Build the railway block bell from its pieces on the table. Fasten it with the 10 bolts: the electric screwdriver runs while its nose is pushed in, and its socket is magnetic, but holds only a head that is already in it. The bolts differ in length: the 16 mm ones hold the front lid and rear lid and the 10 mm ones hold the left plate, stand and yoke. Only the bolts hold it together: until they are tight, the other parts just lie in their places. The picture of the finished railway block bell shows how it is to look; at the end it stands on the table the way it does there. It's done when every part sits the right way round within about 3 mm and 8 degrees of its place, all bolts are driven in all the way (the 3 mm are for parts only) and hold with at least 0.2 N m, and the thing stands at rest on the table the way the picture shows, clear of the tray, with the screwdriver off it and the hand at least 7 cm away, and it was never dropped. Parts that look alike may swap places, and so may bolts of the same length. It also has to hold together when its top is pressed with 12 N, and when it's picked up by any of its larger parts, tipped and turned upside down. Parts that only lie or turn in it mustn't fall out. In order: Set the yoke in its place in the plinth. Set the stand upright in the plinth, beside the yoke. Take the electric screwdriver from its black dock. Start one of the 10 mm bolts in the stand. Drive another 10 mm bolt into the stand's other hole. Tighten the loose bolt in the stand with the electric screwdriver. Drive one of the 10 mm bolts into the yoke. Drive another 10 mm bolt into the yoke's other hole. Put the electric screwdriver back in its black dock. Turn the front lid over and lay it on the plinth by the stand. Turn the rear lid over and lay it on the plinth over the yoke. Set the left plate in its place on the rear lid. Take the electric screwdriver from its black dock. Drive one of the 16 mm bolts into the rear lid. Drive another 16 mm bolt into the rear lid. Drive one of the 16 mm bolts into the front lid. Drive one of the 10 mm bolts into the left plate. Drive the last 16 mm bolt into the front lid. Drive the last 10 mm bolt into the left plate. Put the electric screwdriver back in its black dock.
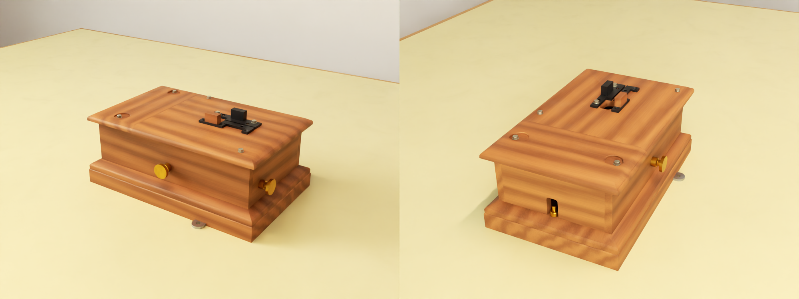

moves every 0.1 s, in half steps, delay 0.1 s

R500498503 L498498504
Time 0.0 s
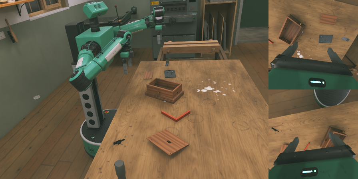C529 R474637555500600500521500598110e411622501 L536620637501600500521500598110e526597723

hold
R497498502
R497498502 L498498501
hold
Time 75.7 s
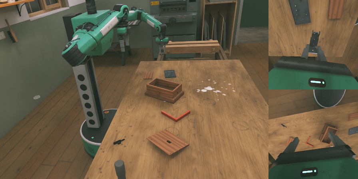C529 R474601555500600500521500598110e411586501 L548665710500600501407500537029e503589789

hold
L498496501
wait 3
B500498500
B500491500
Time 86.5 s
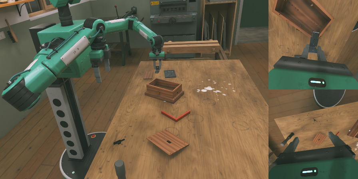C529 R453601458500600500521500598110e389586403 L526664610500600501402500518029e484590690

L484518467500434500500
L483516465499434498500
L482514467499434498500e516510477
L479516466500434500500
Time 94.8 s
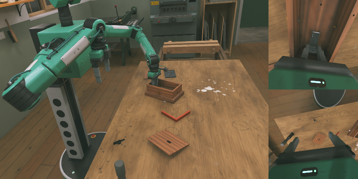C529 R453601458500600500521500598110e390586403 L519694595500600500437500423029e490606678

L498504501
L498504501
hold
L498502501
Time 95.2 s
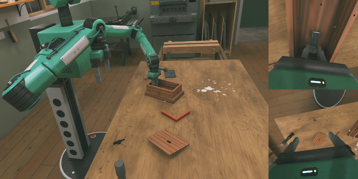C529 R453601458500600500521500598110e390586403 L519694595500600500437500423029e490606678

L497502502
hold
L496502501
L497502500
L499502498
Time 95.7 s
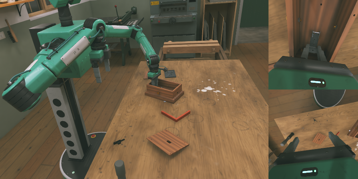C529 R453601458500600500521500598110e390586403 L519694595500600500437500423029e490606678

L500502500
L501502502500500500500
L500502503
hold
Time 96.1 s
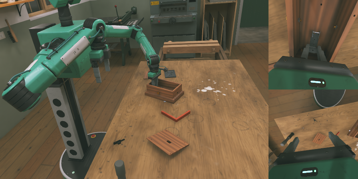C529 R453601458500600500521500598110e390586403 L519694595500600500437500423029e490606678

L498502504
L497502502
hold
hold
L498502501
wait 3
Le468576510
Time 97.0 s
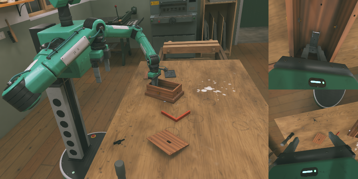C529 R453601458500600500521500598110e390586403 L519694595500600500437500423029e490606678

hold
hold
hold
hold
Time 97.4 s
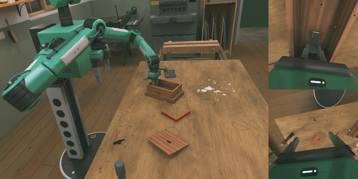C529 R453601458500600500521500598110e390586403 L519694595500600500437500423029e486615679

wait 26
L498500501
L498498501
hold
L498498501500500500514
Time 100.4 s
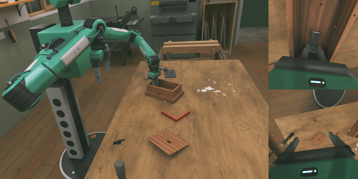C529 R453601458500600500521500598110e390586403 L519694595500600500437500423029e486615679

L498498501500500500509
hold
hold
hold
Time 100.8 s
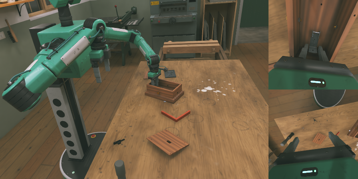C529 R453601458500600500521500598110e390586403 L519694595500600500437500423038e486615679

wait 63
L498496501
L500488500
L500474500
L500458500
L500444503
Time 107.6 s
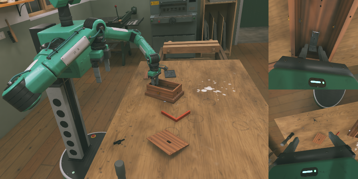C529 R453601458500600500521500598110e390586403 L519691595500600500437500423038e486615680

L500436503
L498436504
L497448502
L498464501
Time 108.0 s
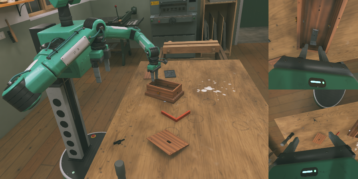C529 R453601458500600500521500598110e390586403 L520678596500600500437500423038e486610682

L497480500
hold
hold
hold
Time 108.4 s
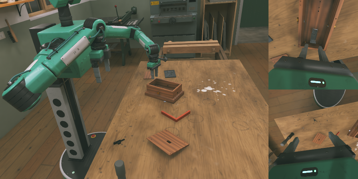C529 R453601458500600500521500598110e390586403 L519675595500600501437500423038e487608682

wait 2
B500496500
B500483500
B500467500
B500454501
L496494488 B500450501
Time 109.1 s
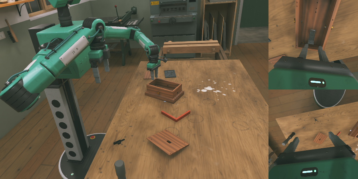C529 R452600453500600499521501598110e388586397 L518675591500600500437500423038e485608676

B500455500
B500467500
hold
hold
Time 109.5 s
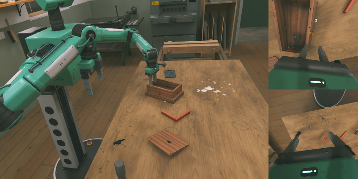C529 R448601432500600501521499598110e385586379 L514674570500600501437501423038e482608658

hold
hold
hold
hold
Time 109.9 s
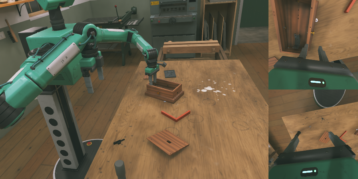C529 R448600435500600500521500598110e385586379 L514675572500600500437500422038e481608658

hold
hold
hold
hold
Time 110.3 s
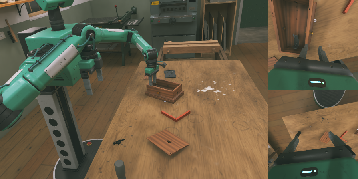C529 R448601433500600500521500598110e384586378 L514675571500600501437500423038e481608657

hold
hold
hold
hold
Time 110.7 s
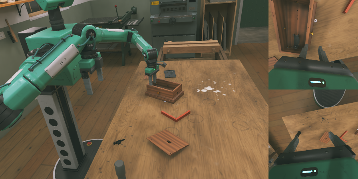C529 R448601433500600500521500598110e385586378 L514675571500600501437500422038e481608657

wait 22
R503500500500498497500
R512504499500496493500
R520506498498494490500
R531508495497492485500
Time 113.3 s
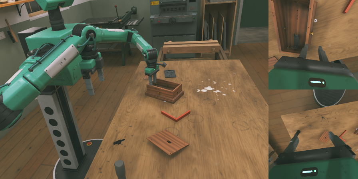C529 R450602433503600500519499598110e384586378 L514675571500600501437500422038e481608657

R540510494496488481500e497498500
R548512491496486476500
R556510485493482473500e490496500
R562510481488478469500
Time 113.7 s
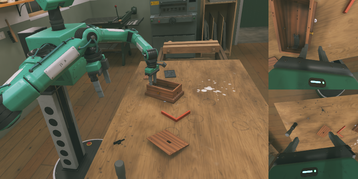C529 R459604431517599498510500599110e383586378 L514675571500600501437500422038e481608657

R570508475483472465500
R575504472476468463500e487498499
R580498468470464460500 Le502506499
R581492466463460458500e484496499
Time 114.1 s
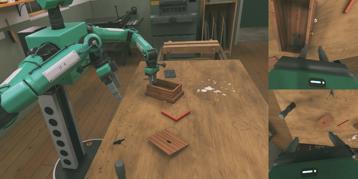C529 R475606425541591491491513599110e381586378 L514674571500600501437500422038e481607657

R580488464455456456500
R577472463445452456500
R570472471437450459500e480498499
R566466476428446460500 Le502508499
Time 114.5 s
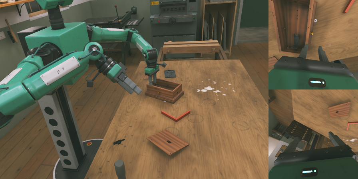C529 R491603417570569482470551581110e377586378 L514675571500600501437500422038e481607657

R559462486419444461500e478496500
R548460498412442461500 Le502508499
R538450515406440460500e476488500
R527460532402442461500 Le502510499
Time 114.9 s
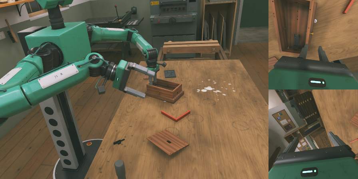C529 R503595415592536484468592523110e373586378 L514675571500600501437500422038e481607657

R519452548401442459500e486492500
R508464560406442460500
R498464570414442460500
R485480574422442465500
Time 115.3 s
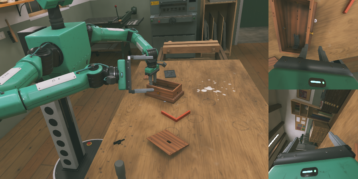C529 R507587423599509506494591458110e369585378 L514674571500600500437500422038e481607657

R477488572427442468500
R469502568432444472500
R464518560435446477500
R458534549435446484500
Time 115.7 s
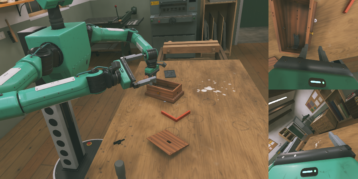C529 R503586439588501548542548423110e368585379 L514675571500600501437500422038e481607657

R454550535437448490500
R450564520438452495500
R449574504438454499500
R448580488439456504500
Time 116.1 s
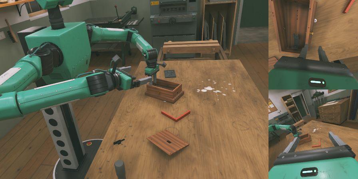C529 R493597445567523571571510430110e368585379 L514675571500600501437500422038e481607657

R447582473442460508500
R446580462446464511500
R448574451449468514500
R449568445451472517500
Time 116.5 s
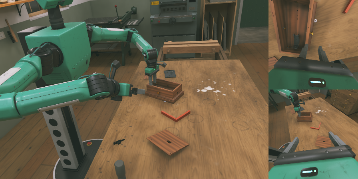C529 R483615439544555571588490453110e368585379 L514675571500600501437500422038e481607657

R450560439454474518500
R455550439458478517500
R457542438464480518500
R459534441468484517500
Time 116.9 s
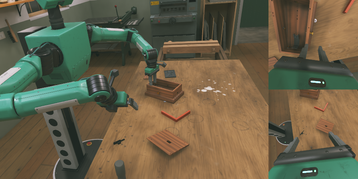C529 R473627426524580555596490473110e368584378 L514675571500600501437500422038e481607657

R463526448473488517500
R468518454476490514500
R474512462479492512500
R478508469484494511500
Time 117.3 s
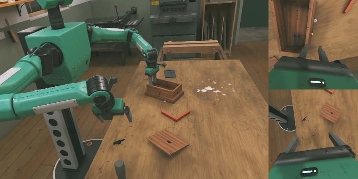C529 R466633415510591541598496483110e368584379 L514675571500600501437500422038e481607657

R484506477489496508500
R489502488493496505500
R495500496497498502500
hold
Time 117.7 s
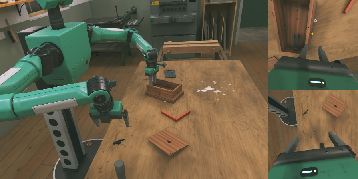C529 R463634410505594535599500486110e368584378 L514675571500600501437500422038e481607657

hold
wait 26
R497498502
R497506502 L493496507
R497518502500500500482 L484492516
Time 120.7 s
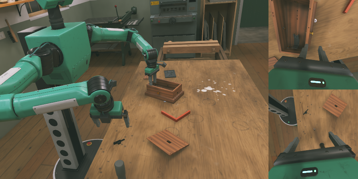C529 R463634410504594535599500486110e368585378 L514675571500600501437500422038e481607657

R498540501 L470482531
R498562501500500500465 L457474547
R500582503 L445468561
R500596503497500500482 L434466570
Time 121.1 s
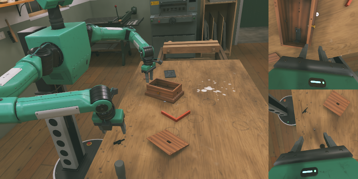C529 R463642410504594535599501486074e368585378 L509671577500600500437500422038e477605664

R500604503 L436468569500500500500
R501610504499500498482 L445472561
R500608503 L462480544
R501604502500500500486 L476486529
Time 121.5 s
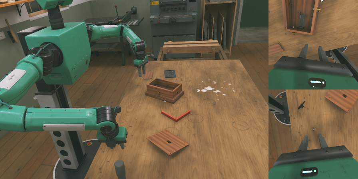C529 R464667411504594534599500486038e372589378 L495664591501600500437501422038e465599677

R500598500 L489492515
R498592501e531524503
R496578505 L498498501
R500558510
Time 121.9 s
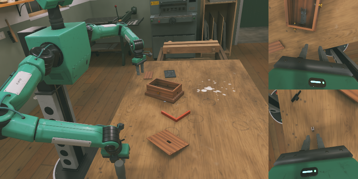C529 R464688411504594534599501486024e378595379 L494663594500600500437500423038e461598680

R498538511
R497522509
hold
R500502503
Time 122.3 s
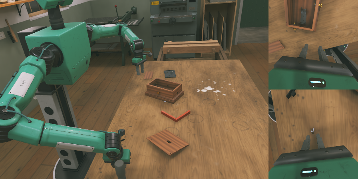C529 R464695413504594534599501486024e381598379 L494663594500600500437500422038e461598680

hold
R498498501
hold
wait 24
R498502504
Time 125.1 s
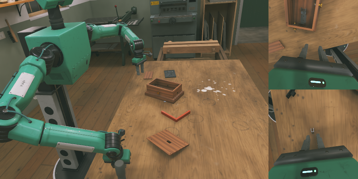C529 R464695413504594534599501486024e381598379 L494663594500600500437500422038e461598680

R496506505
R497514509
R498518511
R498520514
